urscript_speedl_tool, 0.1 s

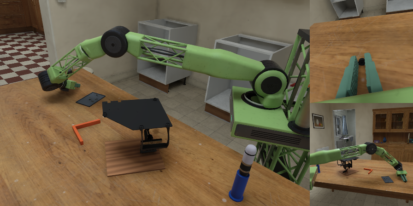R -451 630 1329, 37 45 81, 91 0 -42, 15. Base. Camera 643, 3 48 88, 100 -5 0

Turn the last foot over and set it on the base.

speedl(in_tool([0.000, 0.004, 0.001, 0.01, -0.05, 0.00]), a=5)
rq_move(181)
set_base([0.000, 0.000, 0.00])
